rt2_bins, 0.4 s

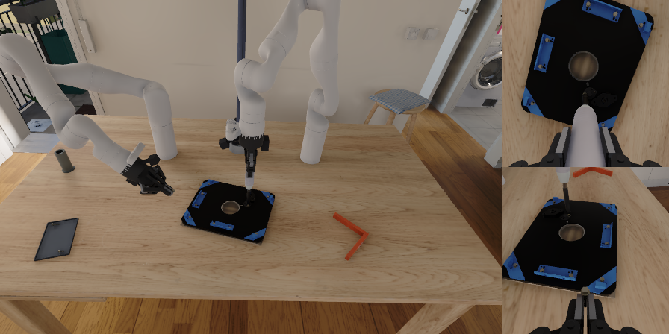R 409 -234 118, 6 74 -67, 100 -9 0, 3. L 385 44 203, 0 0 -100, -100 -5 0, 30. Camera 1072 28 783, -77 2 -64, 0 100 4

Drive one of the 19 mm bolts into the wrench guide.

0 128 128 128 128 128 128 255 128 129 150 128 128 128 254
